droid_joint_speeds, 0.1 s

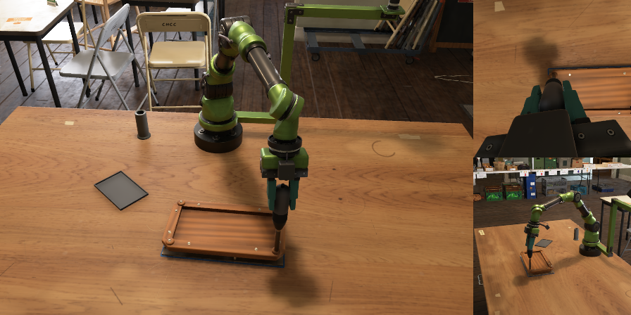R joints -20 34 2 68 -27 76 -3, 521 190 207, 24 2 -97, 10 -100 0, 35. Camera 1166 121 830, -79 -4 -61, -6 100 1

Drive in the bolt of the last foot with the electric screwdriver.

[0.00, 0.00, 0.00, 0.00, 0.00, 0.00, 0.00, 0.74]
